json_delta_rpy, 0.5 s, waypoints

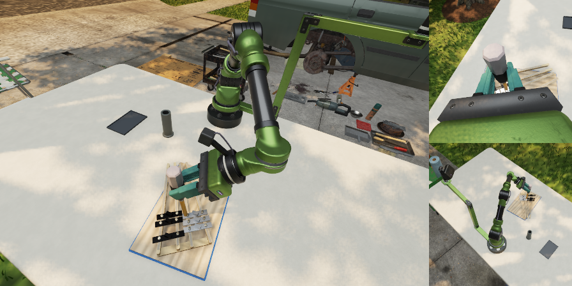R 529 115 184, 37 -72 -58, -88 -47 3, 29. Camera 721 275 562, -66 -29 -69, -47 88 8

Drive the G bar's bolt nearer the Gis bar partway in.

{"arm": {"position": {"x": 1.0, "y": -1.0, "z": -0.2}, "rotation": {"roll": 0.1, "pitch": 0.3, "yaw": 0.0}, "grip": 0.00}}
